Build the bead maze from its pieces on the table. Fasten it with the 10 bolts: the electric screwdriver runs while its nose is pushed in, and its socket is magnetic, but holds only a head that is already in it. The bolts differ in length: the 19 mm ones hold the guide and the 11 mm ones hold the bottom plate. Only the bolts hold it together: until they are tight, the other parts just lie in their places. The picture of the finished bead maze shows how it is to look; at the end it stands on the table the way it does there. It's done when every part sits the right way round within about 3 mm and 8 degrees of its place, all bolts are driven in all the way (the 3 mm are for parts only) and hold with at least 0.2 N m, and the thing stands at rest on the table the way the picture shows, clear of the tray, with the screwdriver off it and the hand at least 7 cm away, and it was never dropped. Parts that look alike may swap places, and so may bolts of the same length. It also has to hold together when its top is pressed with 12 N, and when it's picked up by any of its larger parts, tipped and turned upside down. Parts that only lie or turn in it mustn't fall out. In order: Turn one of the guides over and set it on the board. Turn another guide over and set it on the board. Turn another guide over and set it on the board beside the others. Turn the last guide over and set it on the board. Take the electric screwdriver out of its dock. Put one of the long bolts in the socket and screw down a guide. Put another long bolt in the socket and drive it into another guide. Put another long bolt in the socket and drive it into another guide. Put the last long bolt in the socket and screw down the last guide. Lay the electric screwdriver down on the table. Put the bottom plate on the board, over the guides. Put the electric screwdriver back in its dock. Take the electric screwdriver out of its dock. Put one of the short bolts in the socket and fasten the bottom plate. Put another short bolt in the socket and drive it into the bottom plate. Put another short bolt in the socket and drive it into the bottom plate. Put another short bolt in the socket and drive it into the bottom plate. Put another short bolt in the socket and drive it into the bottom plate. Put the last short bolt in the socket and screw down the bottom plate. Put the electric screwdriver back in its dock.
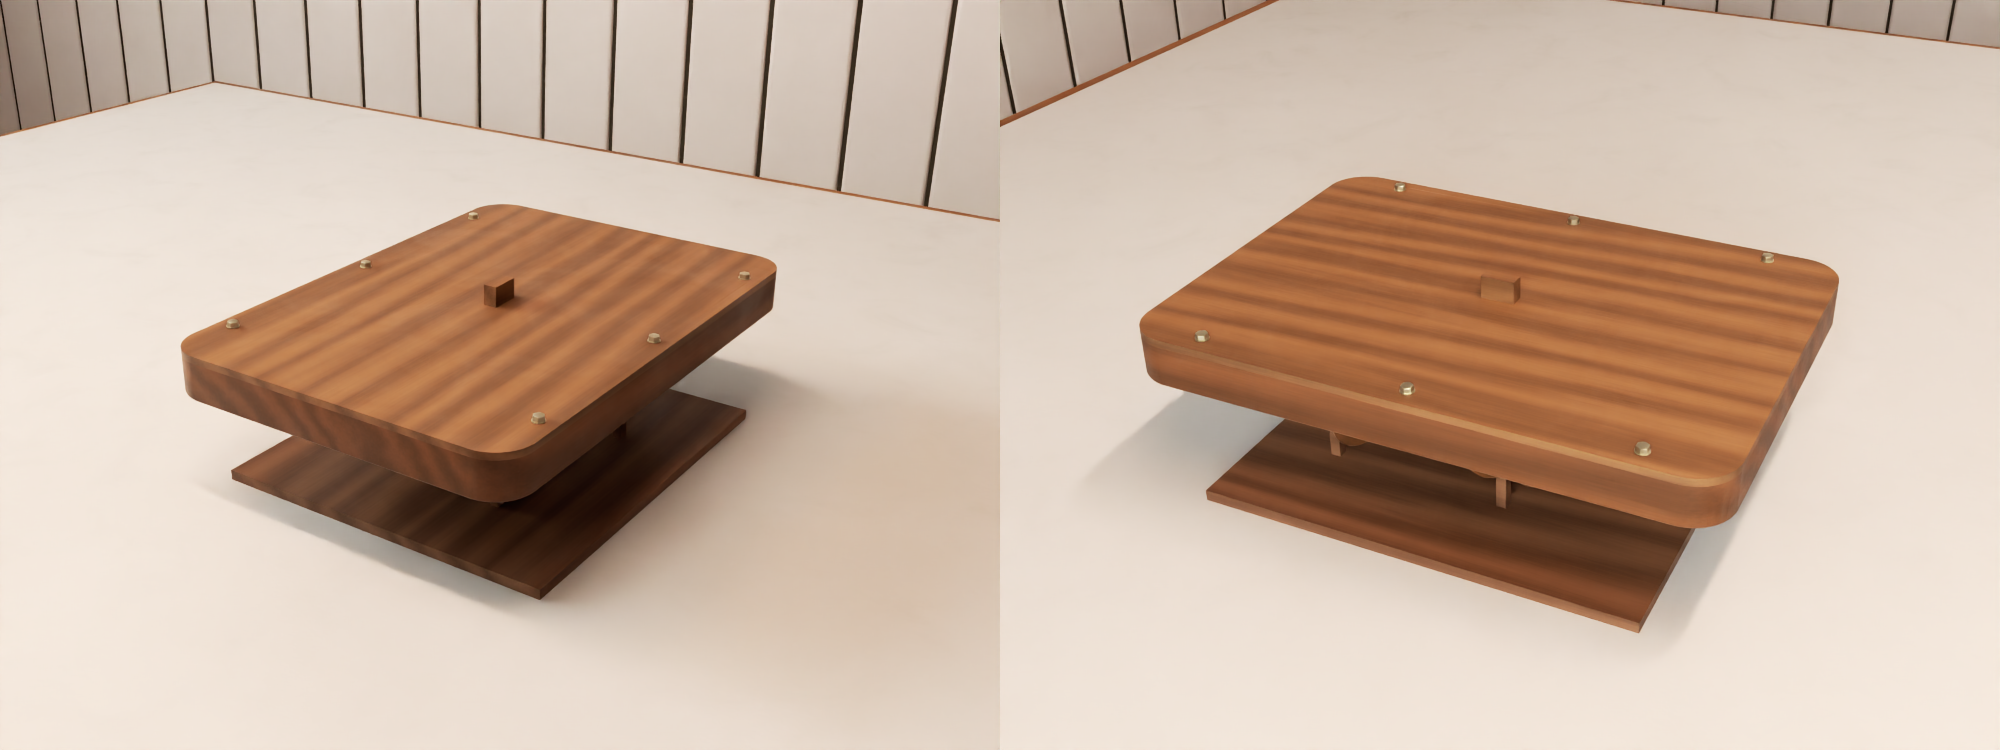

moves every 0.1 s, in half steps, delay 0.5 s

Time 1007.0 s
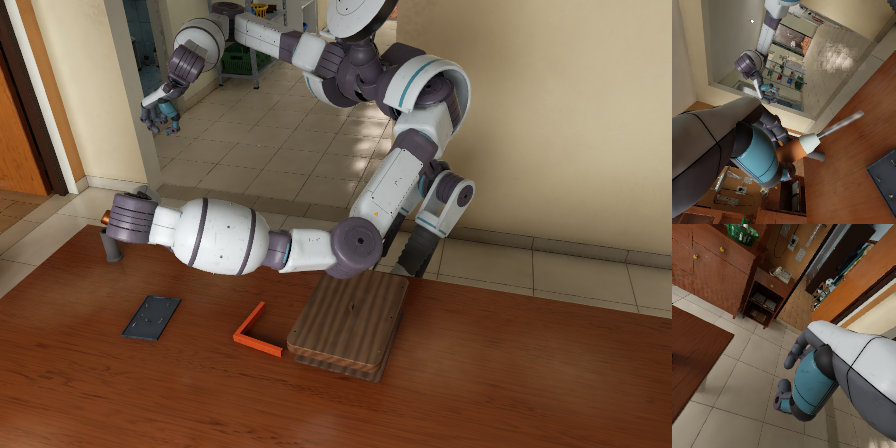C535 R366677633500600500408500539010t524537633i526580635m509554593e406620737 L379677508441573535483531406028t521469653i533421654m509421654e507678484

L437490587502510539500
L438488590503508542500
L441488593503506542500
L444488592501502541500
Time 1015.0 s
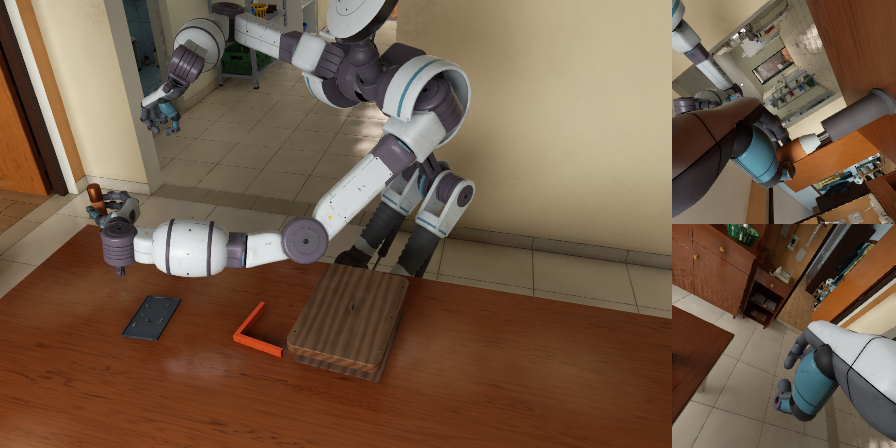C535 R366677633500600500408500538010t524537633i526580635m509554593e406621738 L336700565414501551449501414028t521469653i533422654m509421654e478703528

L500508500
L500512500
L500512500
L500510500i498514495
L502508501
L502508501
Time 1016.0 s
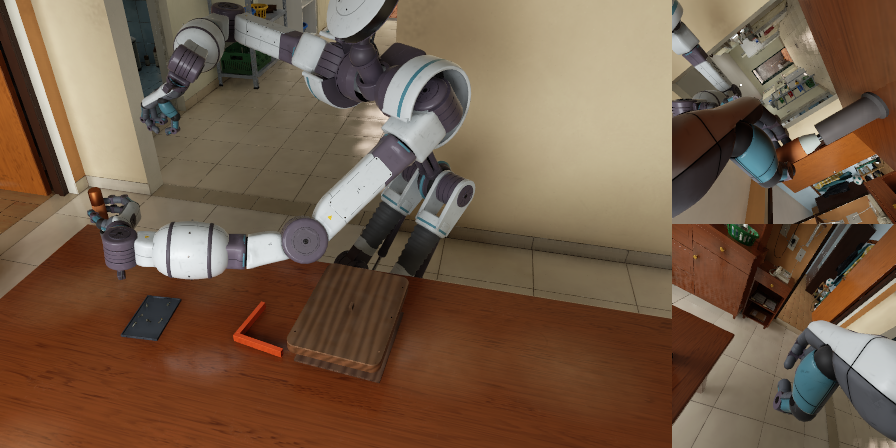C535 R366677633500600500408500538010t524537633i526580635m509554593e406621738 L336703565414501552448501414028t521469653i533422654m509421654e478703528

hold
hold
hold
hold
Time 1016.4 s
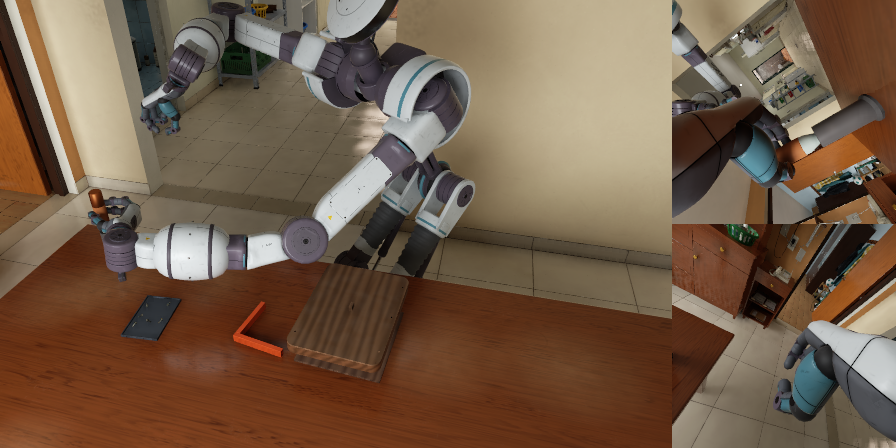C535 R366677633500600500408500539010t524537633i526580635m509554593e406621738 L337704566414501552448501414028t520469653i533422654m509421654e478704529

hold
L500500500t501482496i499509497m500508497
L500500500t500496499i500502499m500502499
Lt500501500i500499500m500499500
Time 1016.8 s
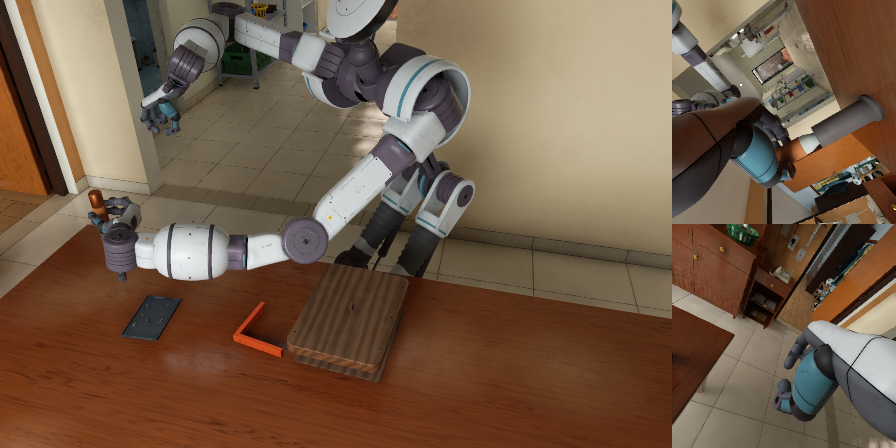C535 R366677633500600500408500538010t524537633i526580635m509554593e406621738 L336704565414501551449501414028t521469653i533421654m509421654e479704528

hold
Lt499500500i500499500m500499500
Lt499500500m500499500
Lt499503500i500497500m500496500
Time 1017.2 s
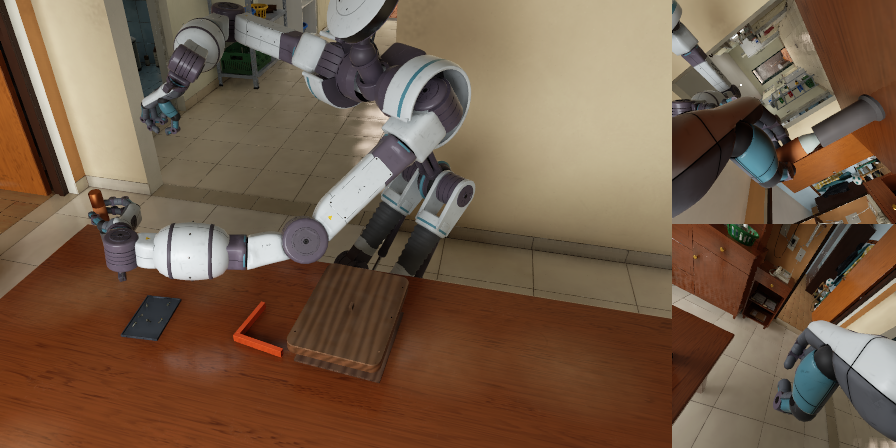C535 R366677633500600500408500538010t524537633i526580635m509554593e406621738 L336704565414501551449501414028t521470653i533421654m509421654e478704528

Lt499506499i500491500m500491500
Lt499509499i500487500m500488500
Lt500509500i500487500m500487500
Lt500509500i500489500m500488500
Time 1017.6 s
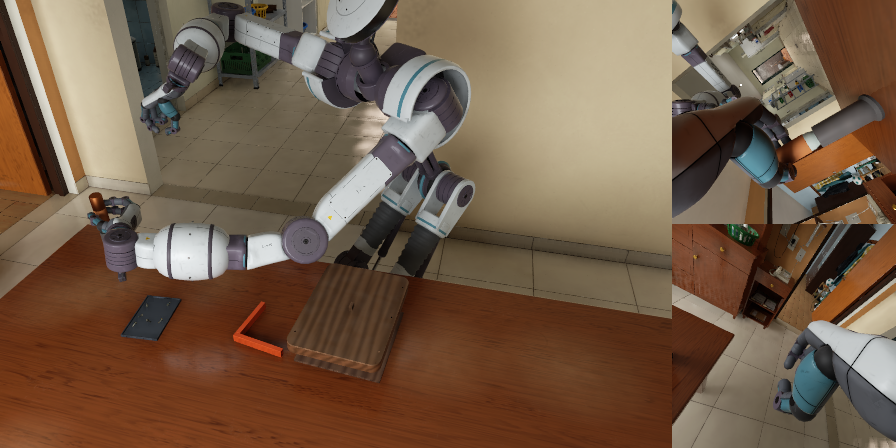C535 R366677633500600500408500538010t524537633i526580635m509554593e406621738 L336704566414501551449501414032t522472653i534419654m509420654e478704528

Li500492500
Lt500503500
Lm500498500
hold
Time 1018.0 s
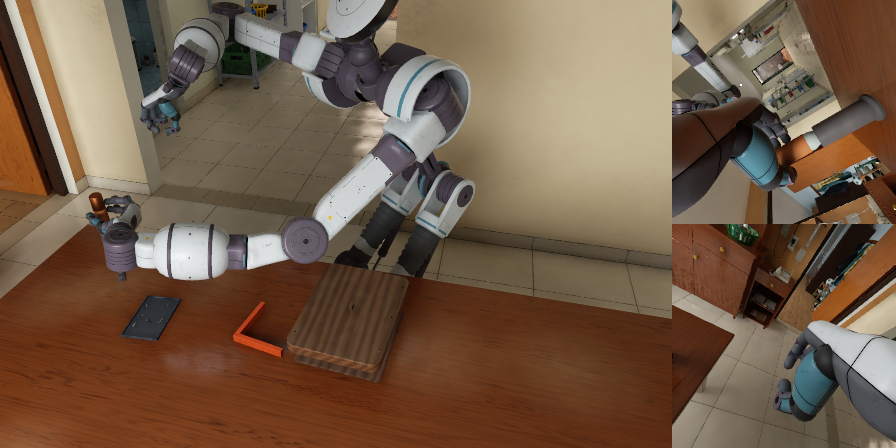C535 R366677633500600500408500538010t524537633i526580635m509554593e406621738 L336704566414501551449501414046t521477653i534411654m509411654e478704528

Lt500499500
hold
hold
hold
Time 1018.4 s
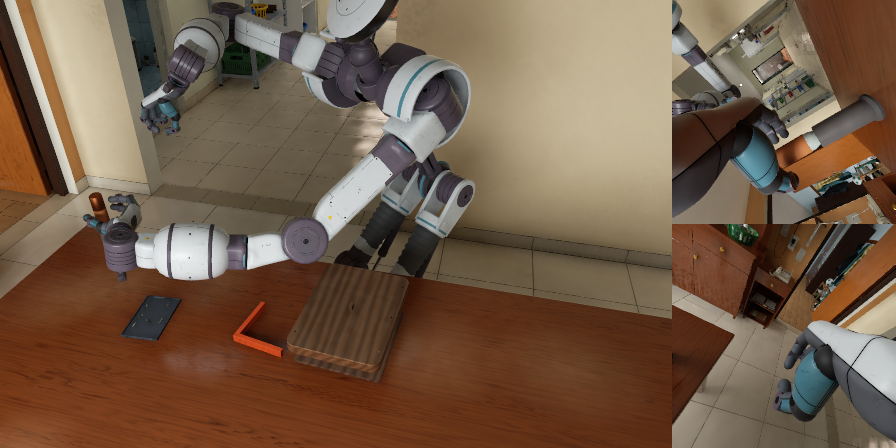C535 R366677633500600500408500538010t524537633i526580635m509554593e406621738 L337704566414501551449501414066t521486653i534399654m509399654e478704528

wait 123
L500496500
L500490500
L501478498
L503464499
L503450499
L503442499
L504438497502498496500
L505434498501494489500
L508432497502488479500
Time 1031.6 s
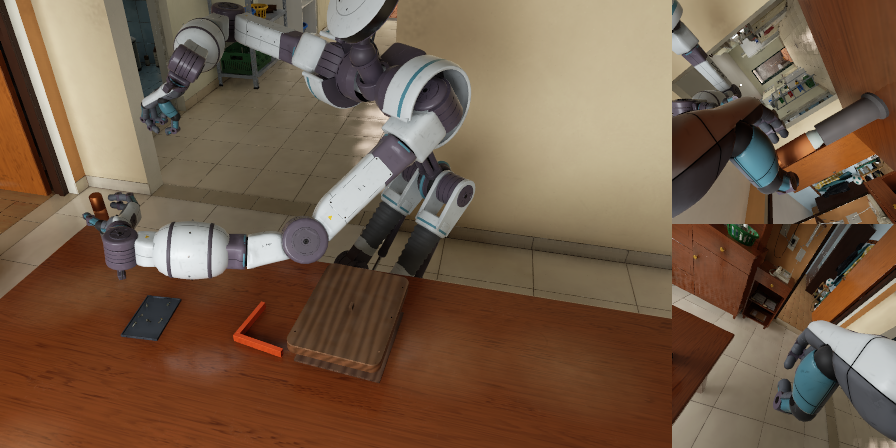C535 R366677633500600500408500538010t524537633i526580635m509554593e406621738 L337702565414501551449501414066t521485653i534399654m509399654e479703528

L510428498503480468500
L509434500503476459500
L509442500503474454500
L504456500505472451500
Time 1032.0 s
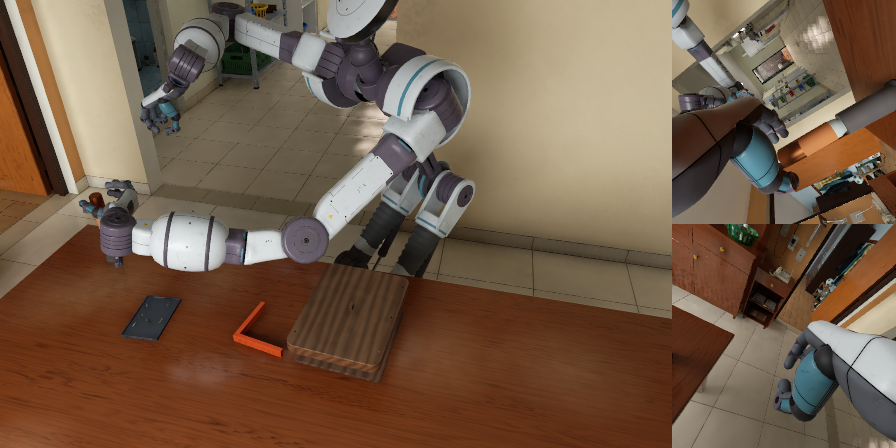C535 R366677633500600500408500538010t524537633i526580635m509554593e406621738 L337691565414502551449502414066t521485653i534399654m509399654e479701525

L502468501505472451500e499440459
L499472502505472451500
L499476502503472450500
L495478502503472450500
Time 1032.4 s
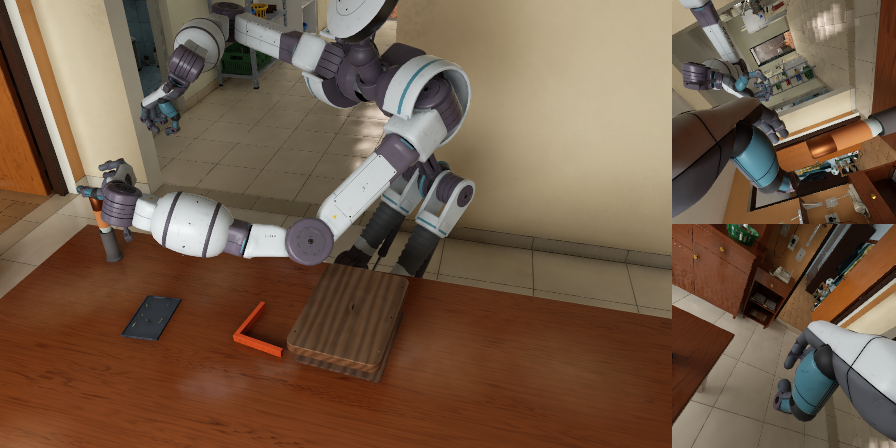C535 R366677633500600500408500538010t524537633i526580635m509554593e406621738 L338678564410520540462512408066t521485653i534399654m509399654e482697516

L488482501503474450500
L482486500503472450500
L478492500503472450500
L473496500503472450500
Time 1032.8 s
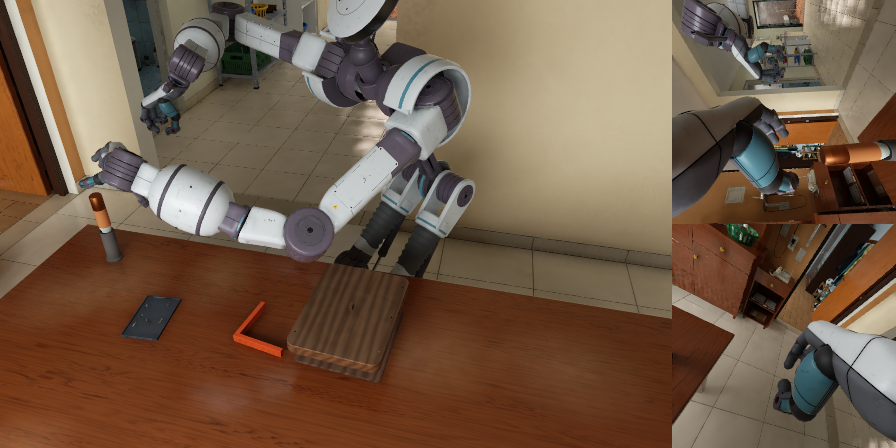C535 R366677633500600500408500538010t524537633i526580635m509554593e406620738 L339672564416550523488524404066t521485653i534399654m509399654e482684507

L471498499505472451500
L471498499502472452500
L474504498502472452500
L478508500501472454500e448424570
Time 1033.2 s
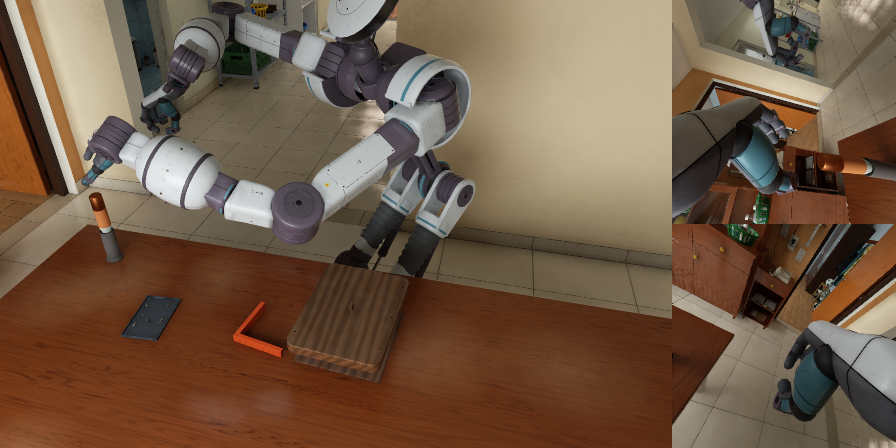C535 R367677633500600500408500538010t524537633i526580635m509554593e406620738 L338669563436576510516525405066t521485653i534399654m509399654e476666504

L482516500501474458500e456424568
L487516500499480466500e465436563
L492516498501486476500
L496512498500492487500
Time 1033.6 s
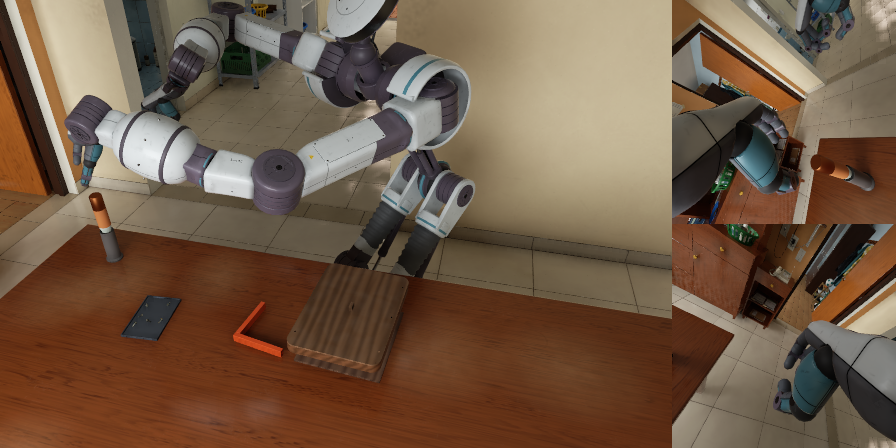C535 R366677633500600500408500539010t524537633i526580635m509554593e406620737 L334670563465594502542518411066t521485653i534399654m509399654e466651513

L499504497498496495500e496486512
hold
L500498500
hold
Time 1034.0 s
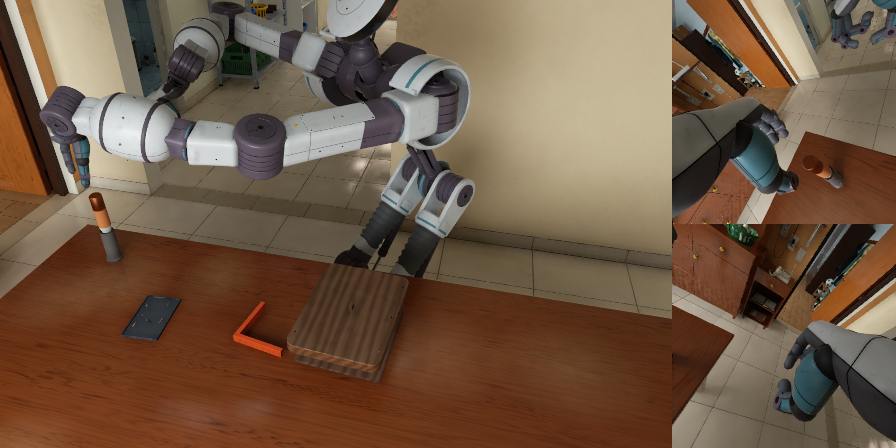C535 R366677633500600500408500539010t524537633i526580635m509554593e406620737 L331673563494600500560504420066t521485653i534399654m509399654e456636527

hold
hold
hold
hold
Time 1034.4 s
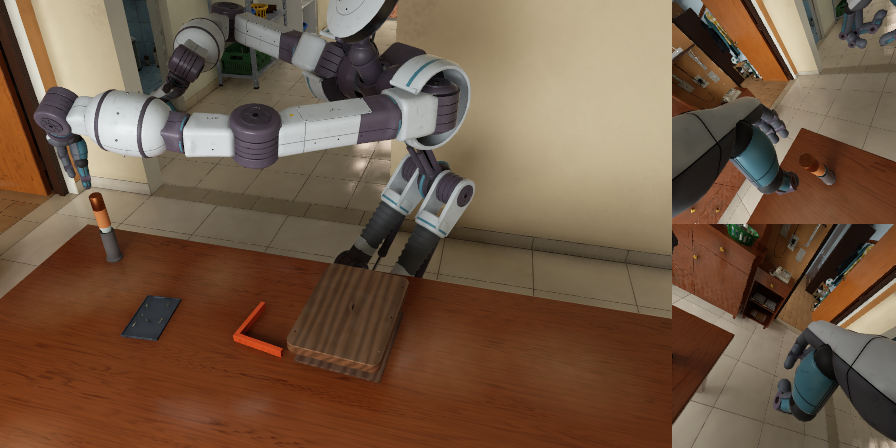C535 R366677633500600500408500538010t524537633i526580635m509554593e406620738 L331674562501600500563500422066t521485653i534399654m509399654e454633532

hold
hold
hold
hold
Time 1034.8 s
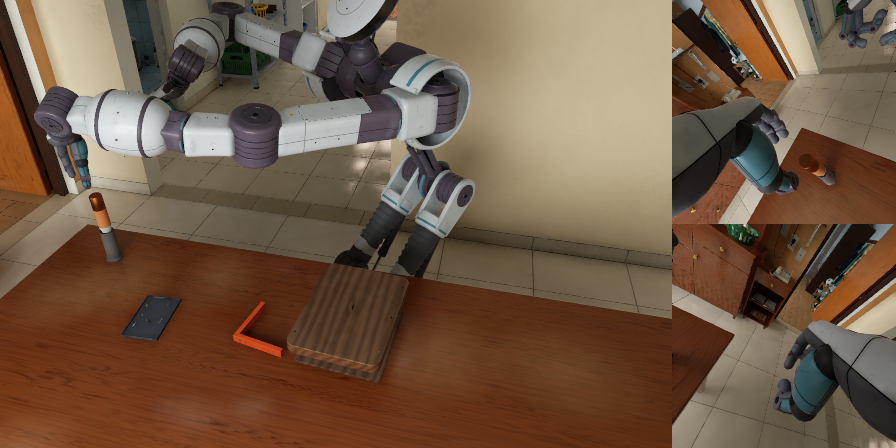C535 R366677633500600500408500538010t524537633i526580635m509554593e406620738 L331674562501600500563500422066t521485653i534399654m509399654e454633532

hold
Lt500499500i500501500
L502506501m500501500
L505514503
L512528504501500498500e511506474
Re500502500 L518542505e516506465
L518556505e517510466
L514558507503500499500
L511572505
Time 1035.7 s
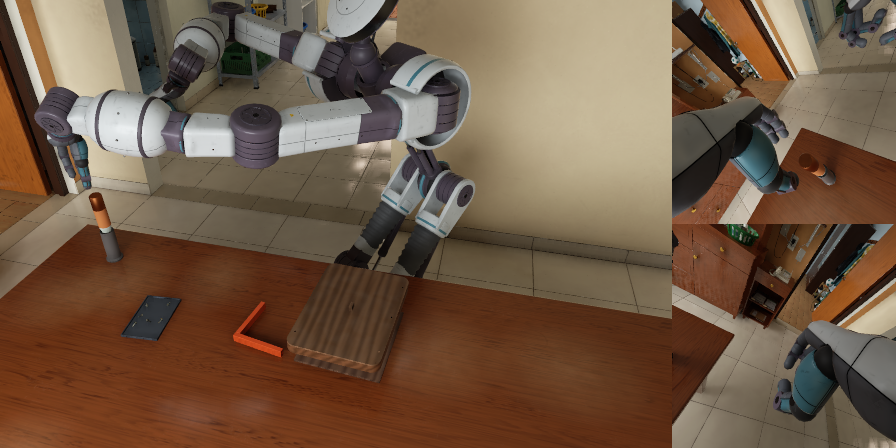C535 R366677633500600500408500538010t524537633i526580635m509554593e406620738 L331675562501600500563499422065t521485653i534399654m509399654e454634532

L504572505
L498568504
L498570504
L498564504
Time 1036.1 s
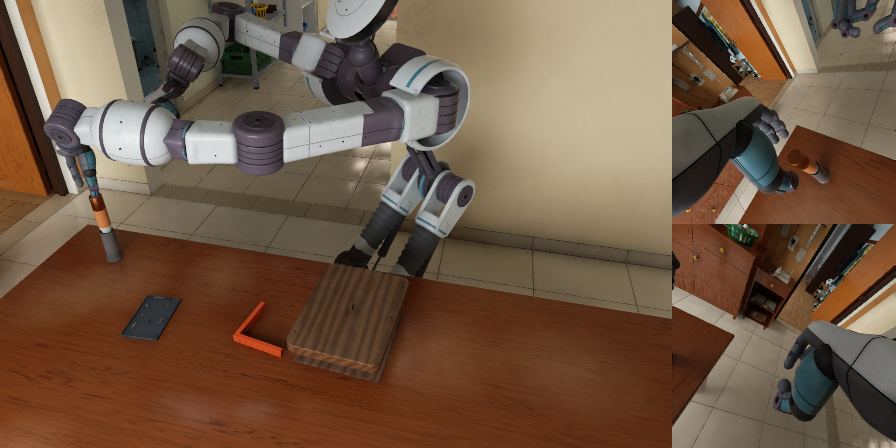C535 R366677633500600500408500538010t524537633i526580635m509554593e406620738 L334683563501600500563499422065t521485653i534400654m509399654e457635526

L499560502
L500546500
L500534500
L500516500
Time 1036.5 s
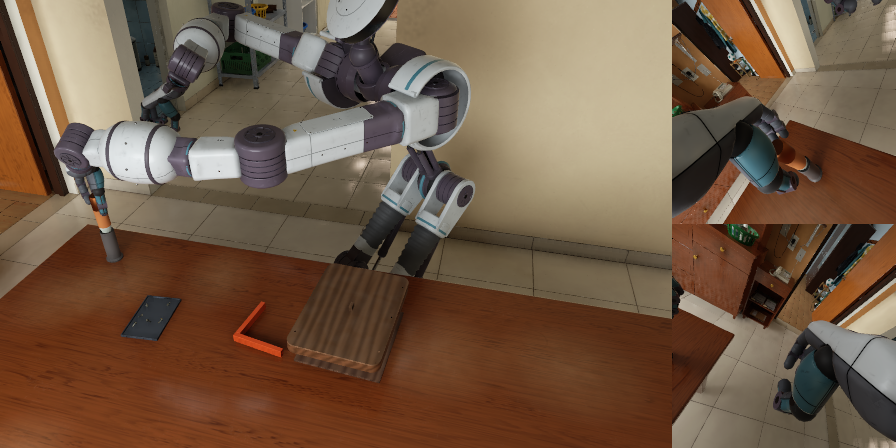C535 R366677633500600500408500538010t524537633i526580635m509554593e406620738 L335698565502600501563499422065t521485653i534400654m509399654e458643524

hold
L500500500
hold
hold
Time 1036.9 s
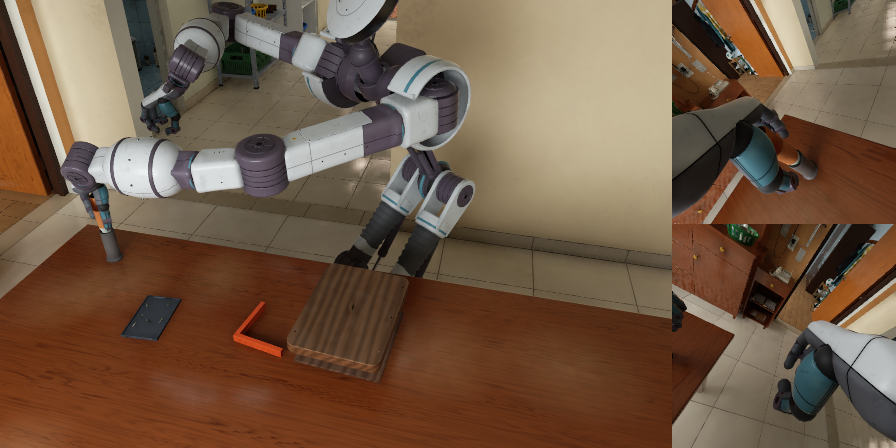C535 R366677633500600500408500538010t524537633i526580635m509554593e406620738 L335709565502600501563499422065t521485653i534400654m509399654e458649526

L500502500
L500504500
L500506500
L500506500
L500508500
L500508500
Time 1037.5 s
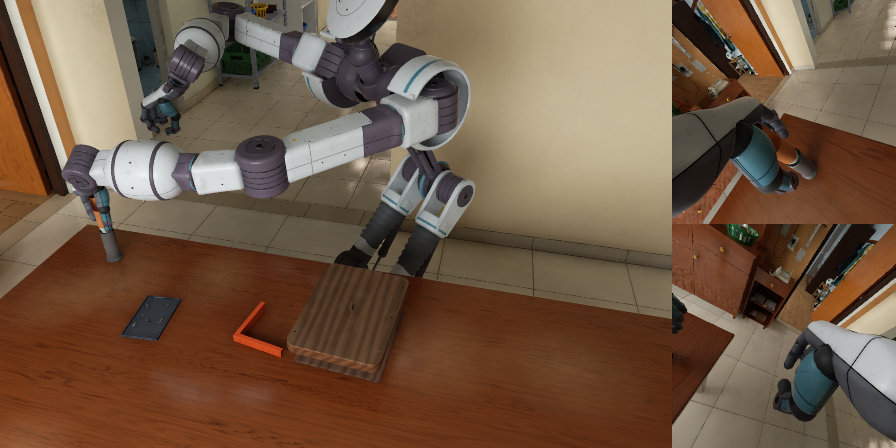C535 R366677633500600500408500538010t524537633i526580635m509554593e406620738 L335711565502600501563499422065t521485653i534400654m509399654e458650526

L501508503
L501508503
L500508500
L498508499
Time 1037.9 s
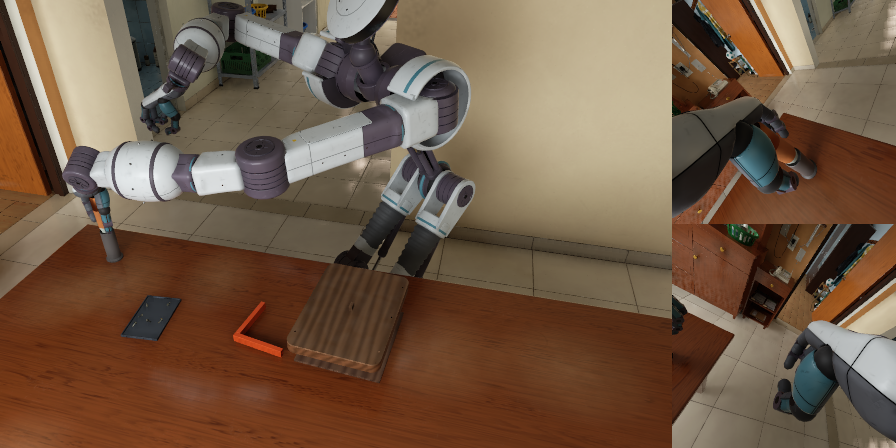C535 R366677633500600500408500538010t524537633i526580635m509554593e406620738 L335712565502600501563499422065t521485653i534400654m509399654e458651526

L500508500
L500500500
hold
hold
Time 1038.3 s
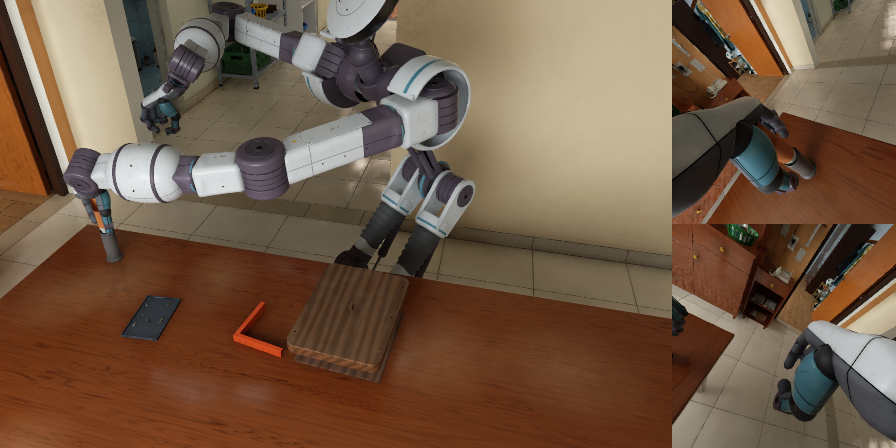C535 R366677633500600500408500538010t524537633i526580635m509554593e406620738 L335713565502600501563499422065t521485653i534400654m509399654e458652526

hold
hold
hold
hold
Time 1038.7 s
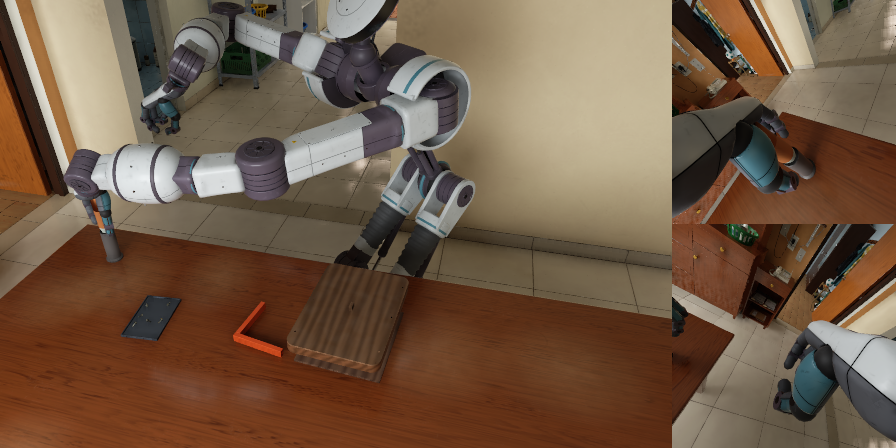C535 R366677633500600500408500538010t524537633i526580635m509554593e406620738 L335714565502600501563499422065t521485653i534400654m509399654e458652527

Lt500496500i500504500m500503500
Lt500495500i500505500m500505500
Li500505500
Lt500496500i500505500m500505500
Lt500496500i500505500m500505500
Li500505500m500505500
Lt500497500i500504500m500505500
Lt500496500i500504500m500505500
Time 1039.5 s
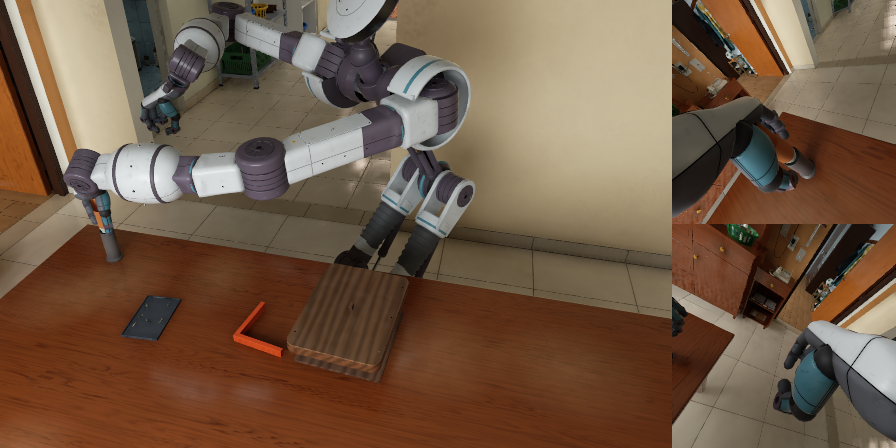C535 R366677633500600500408500538010t524537633i526580635m509554593e406620738 L335714565502600501563499422057t521481653i534403654m509403654e458652526

Li500504500m500505500
Lt500496500i500504500m500504500
Lt500496500i500504500m500504500
Lt500496500i500504500m500504500
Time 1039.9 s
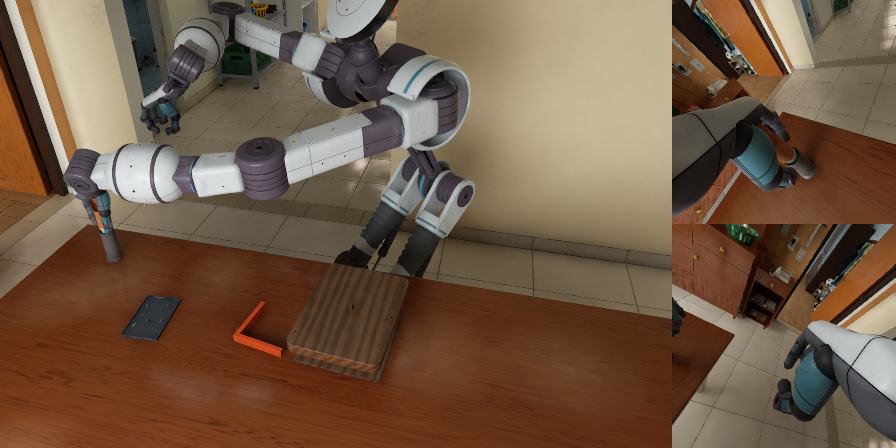C535 R366677633500600500408500538010t524537633i526580635m509554593e406620738 L335714565502600501563499422048t521477653i534409654m509409654e458652526

Lt500501500i500504500m500504500
Li500499500m500504500
Li500499500m500501500
Lt501489498i499504499m500503499
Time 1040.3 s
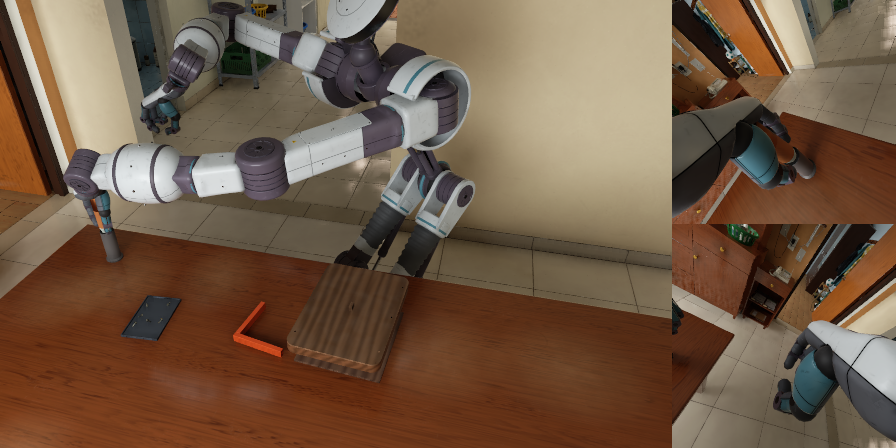C535 R366677633500600500408500538010t524537633i526580635m509554593e406620738 L335714565502600501563499422038t521473653i534414654m509414654e458652526

Lt502477495i499511498m500508497
Lt502471492i498514496m499512495
Lt502478494i499514496m499512495
Lt502478494i498515496m499513495
hold
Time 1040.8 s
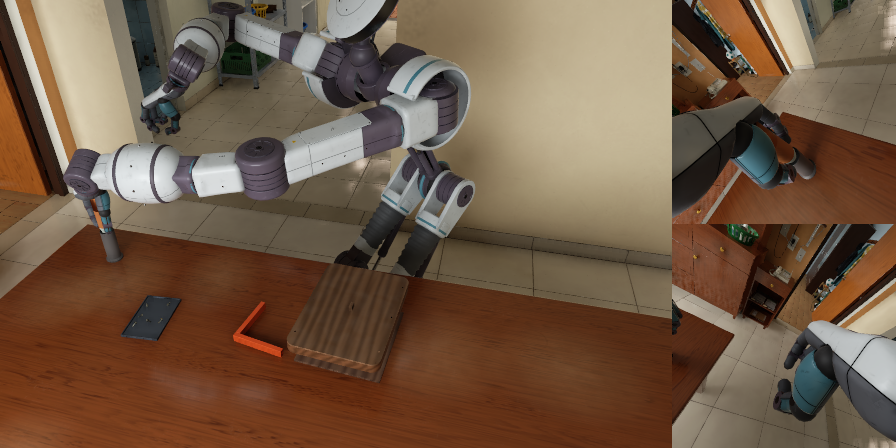C535 R366677633500600500408500538010t524537633i526580635m509554593e406620738 L335714565502600501563499422036t521473653i534415655m509418655e458652526

hold
hold
hold
hold
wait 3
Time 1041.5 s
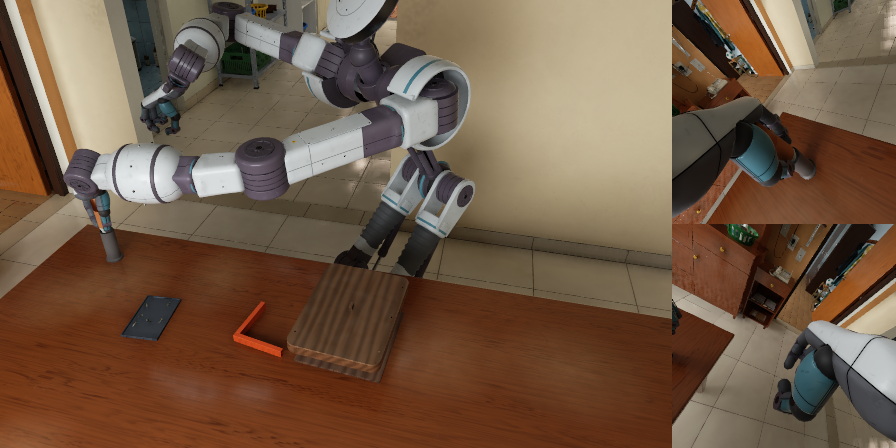C535 R366677633500600500408500538010t524537633i526580635m509554593e406620738 L335714565502600501563500422025t522465652i534418654m508421654e458652526

Lt501478493
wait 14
Li498515495
hold
hold
hold
hold
hold
hold
hold
hold
hold
hold
Lt501478494
hold
hold
hold
hold
hold
hold
L501496498
L501488498
L501476498t501478493
L500462500
L501446503
L501434503
L500426500
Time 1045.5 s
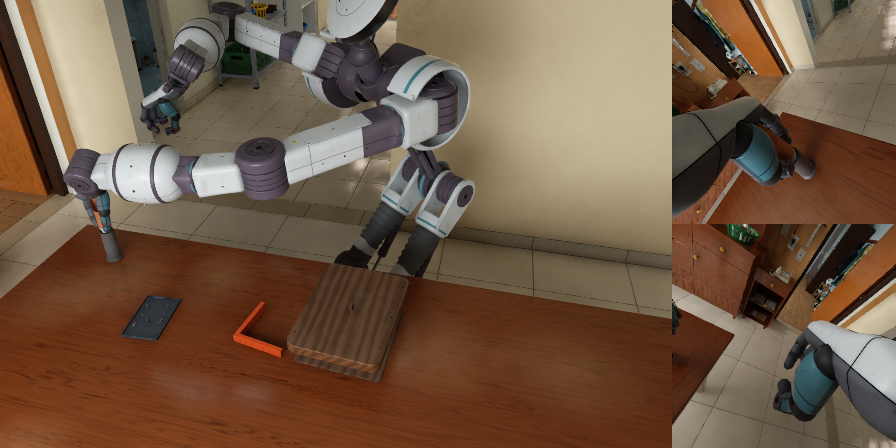C535 R366677633500600500408500538010t524537633i526580635m509554593e406620738 L335713565502600501563500422025t521465652i534419654m508421654e458652526

L500426500
L500422500
L500422500
L500422500
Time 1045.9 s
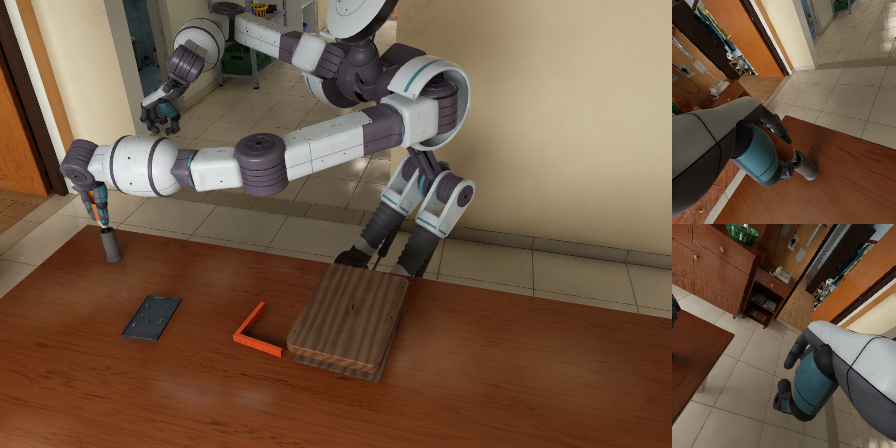C535 R366677633500600500408500538010t524537633i526580635m509554593e406620738 L335705565502600501563499422024t521465652i534419654m508421654e458648525

L500428500
L502434501
L502446501
L500460500i498515495
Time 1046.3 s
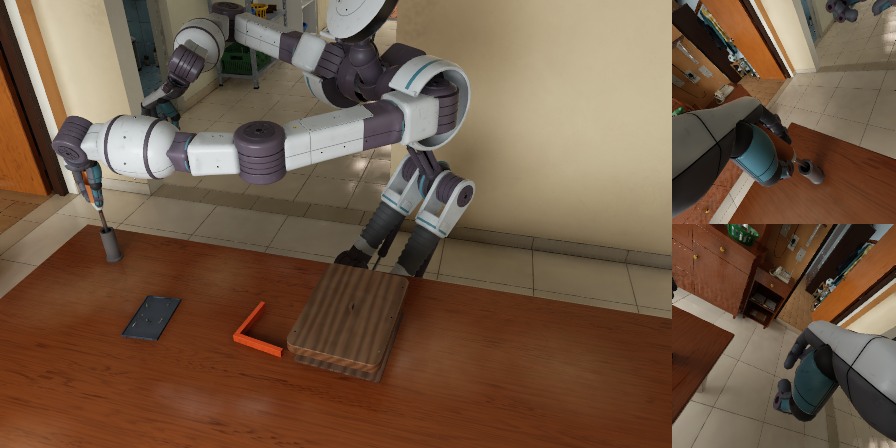C535 R366677633500600500408500538010t524537633i526580635m509554593e406620738 L335690565502600501563500422024t521465652i534419654m508421654e458640525

L500476500
hold
Lt503478493
L500498500
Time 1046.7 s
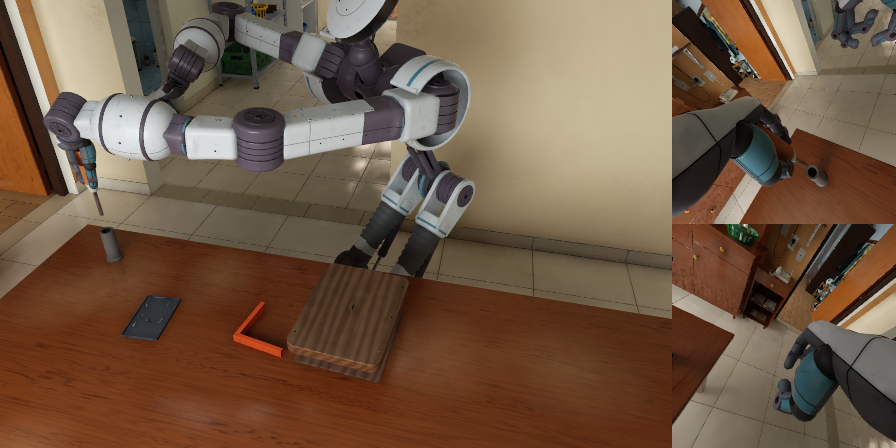C535 R366677633500600500408500538010t524537633i526580635m509554593e406620738 L335677565502600501563499422024t520465652i534419654m508421654e457633525

hold
hold
B500500505
B500500515
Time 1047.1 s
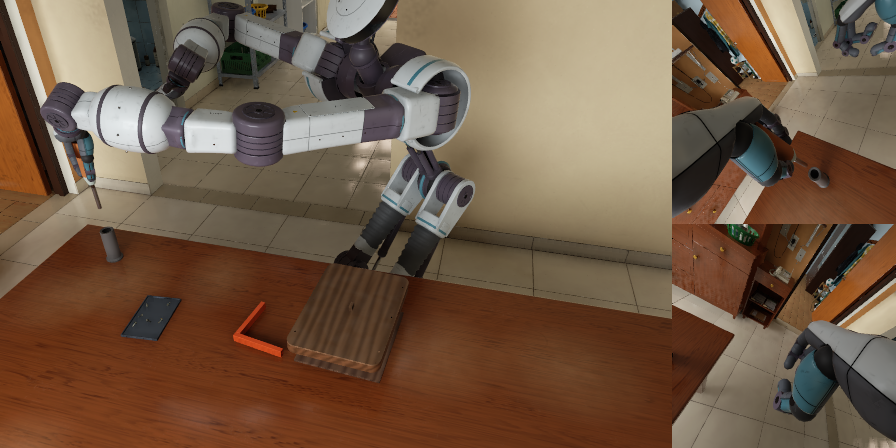C535 R366677633500600500408500538010t524537633i526580635m509554593e406620738 L335673565502600501563499422024t520465652i534419654m508421654e457630526

B500500530
B500500543
B500500555
B500500564
B500500572
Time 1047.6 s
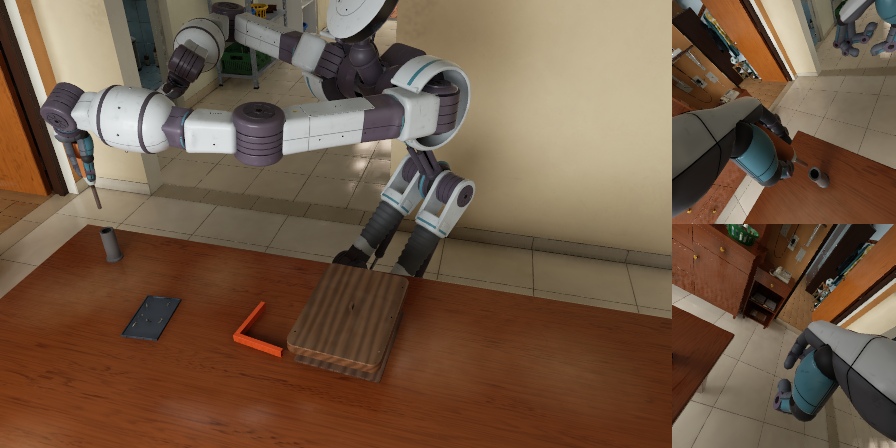C535 R366677633500600500408500538010t524537633i526580635m509554593e406620737 L335673565502600501563499423024t521465652i534419654m508421654e457630526

B500500577
B500500580
B500500581
B500500579
